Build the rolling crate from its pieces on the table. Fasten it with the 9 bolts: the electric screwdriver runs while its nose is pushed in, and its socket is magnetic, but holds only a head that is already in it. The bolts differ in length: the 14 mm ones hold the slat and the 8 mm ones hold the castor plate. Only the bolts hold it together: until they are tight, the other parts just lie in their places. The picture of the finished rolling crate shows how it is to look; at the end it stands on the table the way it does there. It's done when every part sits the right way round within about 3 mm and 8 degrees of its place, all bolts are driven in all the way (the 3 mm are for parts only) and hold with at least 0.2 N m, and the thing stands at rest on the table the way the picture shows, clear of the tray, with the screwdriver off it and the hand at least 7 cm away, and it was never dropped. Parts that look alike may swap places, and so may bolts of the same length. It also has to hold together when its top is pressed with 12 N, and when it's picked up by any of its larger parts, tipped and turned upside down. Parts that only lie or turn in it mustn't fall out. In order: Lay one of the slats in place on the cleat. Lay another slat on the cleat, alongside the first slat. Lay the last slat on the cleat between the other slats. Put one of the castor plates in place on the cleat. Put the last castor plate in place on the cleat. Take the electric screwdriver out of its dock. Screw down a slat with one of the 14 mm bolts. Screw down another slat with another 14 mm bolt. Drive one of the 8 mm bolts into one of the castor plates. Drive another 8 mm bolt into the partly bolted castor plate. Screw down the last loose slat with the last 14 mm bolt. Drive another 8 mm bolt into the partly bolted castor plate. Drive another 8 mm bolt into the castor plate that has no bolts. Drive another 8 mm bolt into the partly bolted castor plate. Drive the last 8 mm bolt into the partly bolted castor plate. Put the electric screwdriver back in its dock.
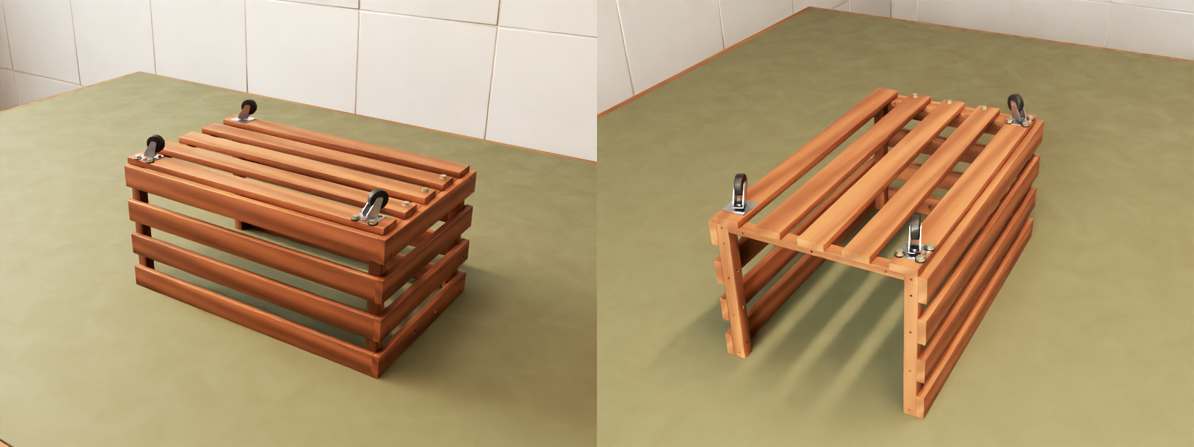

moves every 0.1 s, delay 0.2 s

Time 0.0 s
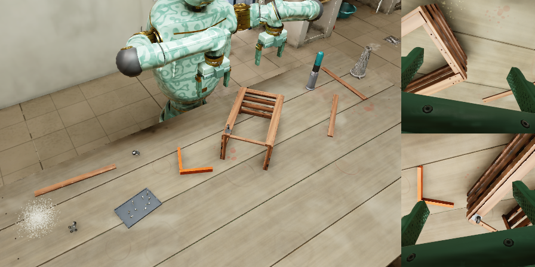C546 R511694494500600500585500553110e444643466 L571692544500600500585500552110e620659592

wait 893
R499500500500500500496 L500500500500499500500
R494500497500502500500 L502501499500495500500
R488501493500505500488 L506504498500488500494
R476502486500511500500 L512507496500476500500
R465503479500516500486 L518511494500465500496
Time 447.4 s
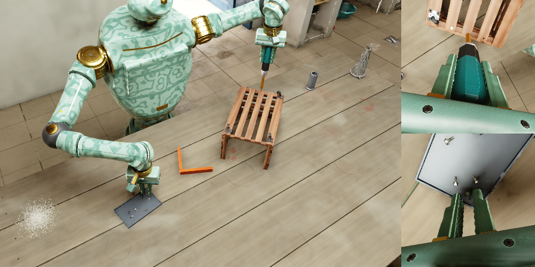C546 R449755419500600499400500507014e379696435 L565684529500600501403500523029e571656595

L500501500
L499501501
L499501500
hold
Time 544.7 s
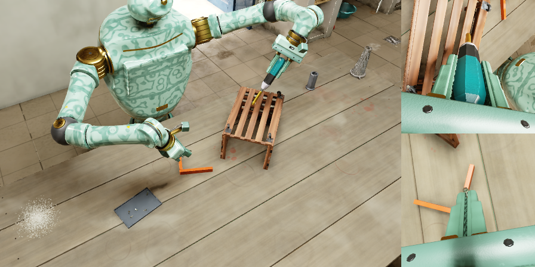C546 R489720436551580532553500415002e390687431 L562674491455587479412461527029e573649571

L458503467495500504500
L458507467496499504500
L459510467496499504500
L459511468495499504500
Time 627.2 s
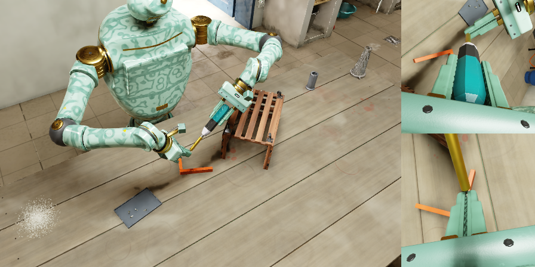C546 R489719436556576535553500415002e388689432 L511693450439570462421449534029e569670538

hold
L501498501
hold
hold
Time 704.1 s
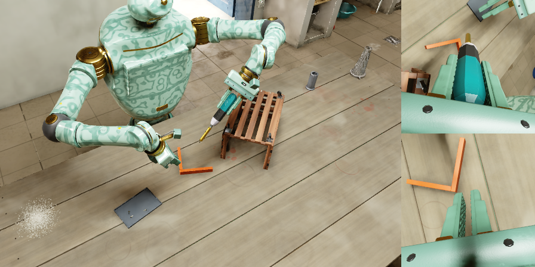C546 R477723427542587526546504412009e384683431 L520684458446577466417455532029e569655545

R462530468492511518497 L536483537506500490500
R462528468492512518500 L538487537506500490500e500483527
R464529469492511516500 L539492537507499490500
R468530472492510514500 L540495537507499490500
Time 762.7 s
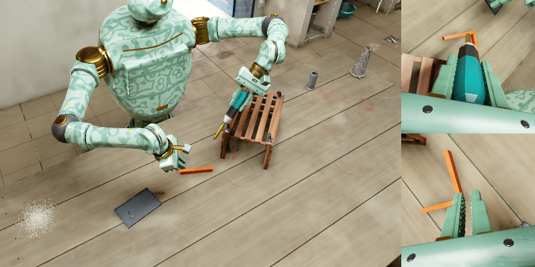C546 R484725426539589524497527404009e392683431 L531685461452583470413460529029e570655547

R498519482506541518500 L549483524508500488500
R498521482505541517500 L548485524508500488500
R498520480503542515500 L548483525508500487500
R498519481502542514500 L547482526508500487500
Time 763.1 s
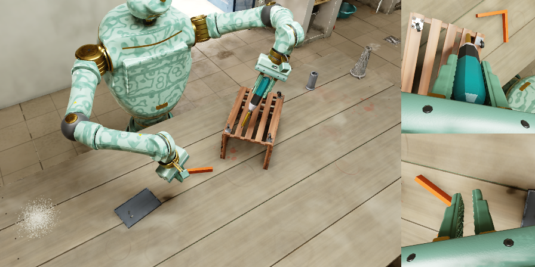C546 R483733418525595516437529428013e400682431 L552678471468593480407473525029e569645552

R497517482501543514503 L547482526508500488500
R498517482499542513500 L548485523508500488500
R499517483497540512500e520507502 L546486521507500488500
R499514486497535509495 L538487518506500489500e490486497
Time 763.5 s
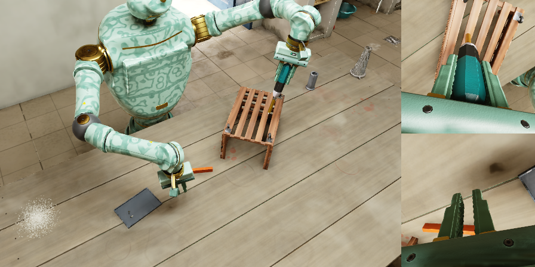C546 R482741410512599508403513481016e408683432 L573672481485598491404487523029e566637555

R499510489497527507500 L529488515505500492500
R499504493497518504500 L518489511503500494500
R498504497498511502500 L510494508502500496500
L505498503
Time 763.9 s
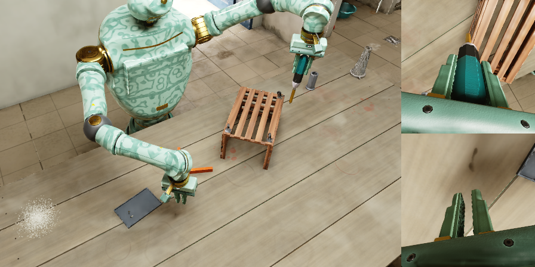C546 R482747404501600501404501526011e416685434 L588667488498600499403498523029e562632553

hold
hold
hold
hold
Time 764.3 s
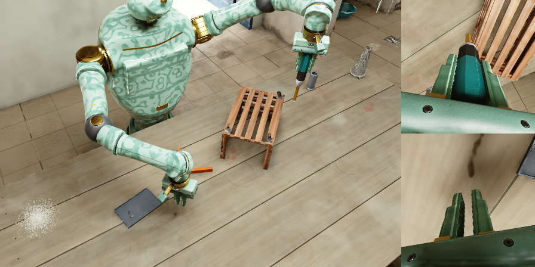C546 R482748403500600499405500533011e417686434 L590667489500600501403500523029e562631553

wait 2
L499498501 B500500499
B500500490
B499500473
B499501456
R499499499500500500500 B499502444
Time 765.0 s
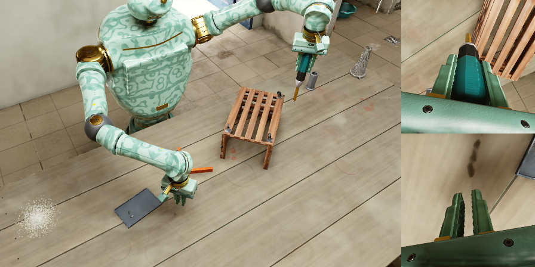C546 R480748403500600499406500533011e415686434 L589667488500600501403500524029e562631552

R500499500 B499502439
B499501441
B499501450
B499500465
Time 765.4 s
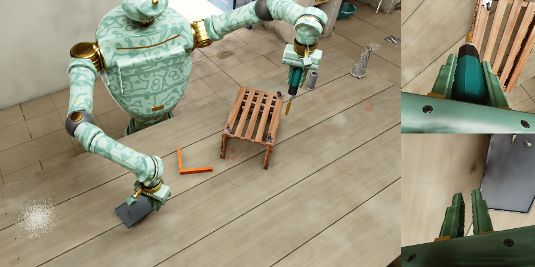C546 R456748398500600499412500547011e397686439 L576667466500600501408500538029e559631533

B499500484
hold
hold
hold
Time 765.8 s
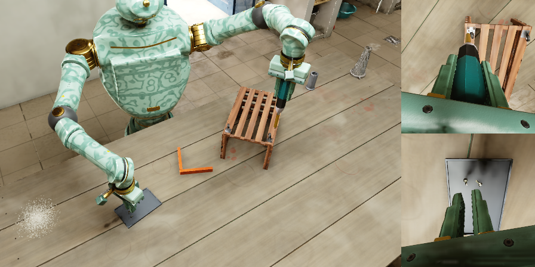C546 R438748397500600499417500556011e384686444 L565667452501600501412500548029e555631521

hold
hold
hold
hold
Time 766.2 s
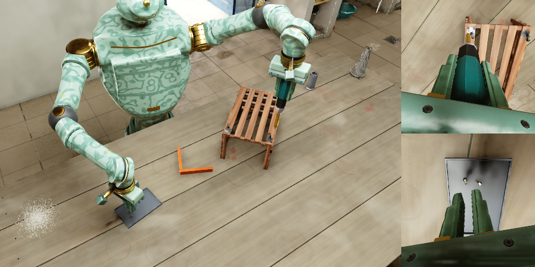C546 R438748397500600499417500556011e384686444 L565667452500600501412500548029e555631521

hold
hold
hold
hold
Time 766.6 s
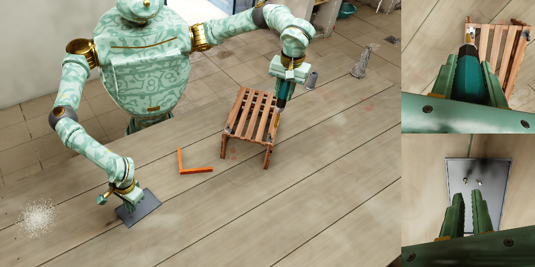C546 R439748397500600499417500556011e384686444 L565667452500600501412500548029e555631521

hold
hold
hold
hold
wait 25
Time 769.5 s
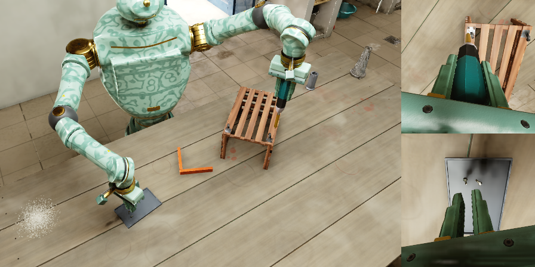C546 R439748397500600499417500556011e384686444 L565667452500600501412500548029e555631521

hold
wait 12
R500501501 L499500501
R501504500 L499503502
R501509500 L499509502
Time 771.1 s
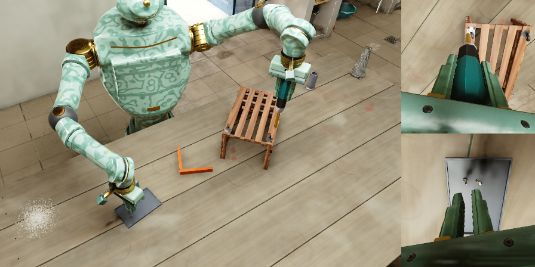C546 R439748397500600499417500556011e384686444 L565667452500600501412500548029e555631521

R501514500 L499517502
R501517500 L499522501
R501513500 L500522501
R500507501 L500518502
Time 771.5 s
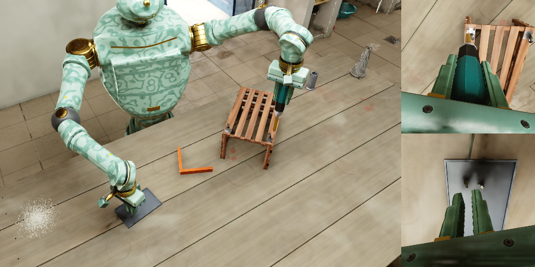C546 R439753397500600500417500556011e386688445 L565673452501600501412500548029e557633522

R499502501 L499512502
L499506502
hold
hold
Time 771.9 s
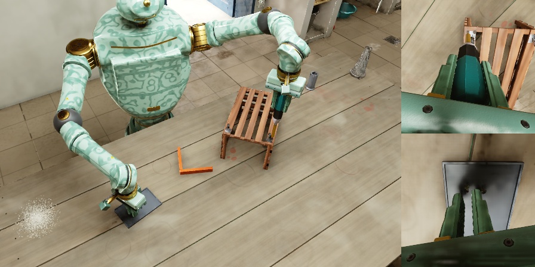C546 R439756397500600499417500556011e387690445 L565680452500600501412500548029e561637524

hold
hold
hold
hold
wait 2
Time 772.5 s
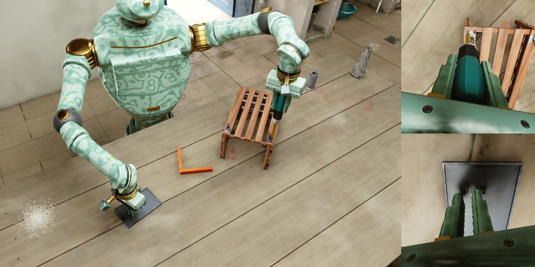C546 R439756397500600499417500556011e386690445 L565681453500600501412500548029e561638524

hold
hold
hold
hold
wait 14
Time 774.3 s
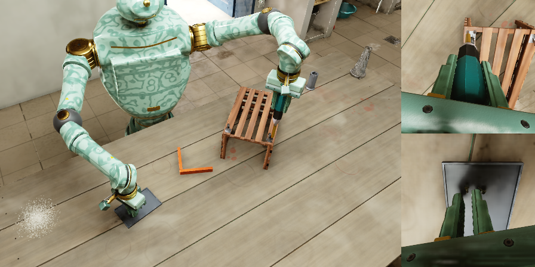C546 R439756397500600499417500556011e386690445 L565680453500600501412500548029e561638524

hold
hold
hold
hold
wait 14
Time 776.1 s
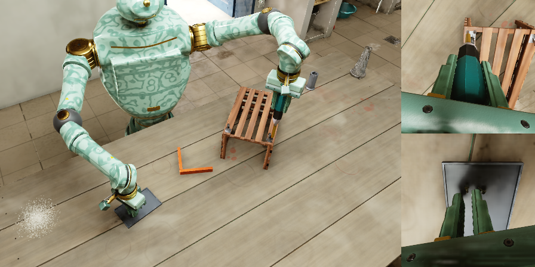C546 R439756397500600499417500556011e386690445 L565680453500600501412500548029e561638524

hold
hold
hold
hold
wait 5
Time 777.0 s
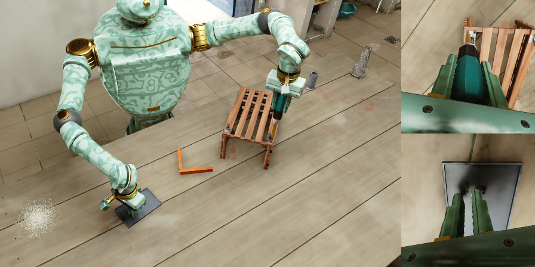C546 R439756397500600499417500556011e386690445 L565680453500600501412500548029e561638524

hold
hold
hold
hold
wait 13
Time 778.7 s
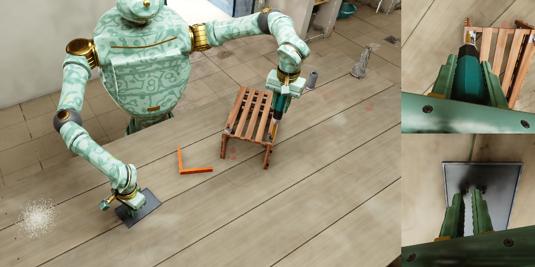C546 R439756397500600499417500556011e386690445 L565680453500600501412500548029e561638524

hold
hold
hold
hold
hold
